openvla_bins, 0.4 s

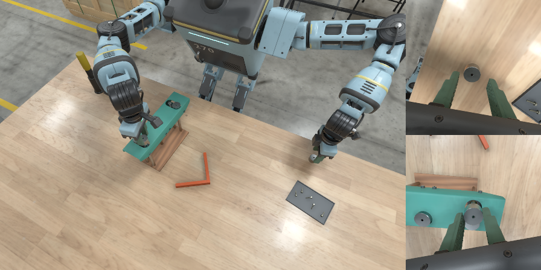R -200 7 816, 2 54 84, -22 82 -52, 30. L 441 76 953, 2 54 84, -22 82 -52, 46. Base. Camera 901, -2 -54 -84

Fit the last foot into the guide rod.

128 130 130 128 128 128 35 128 128 128 128 128 128 106 128 128 128
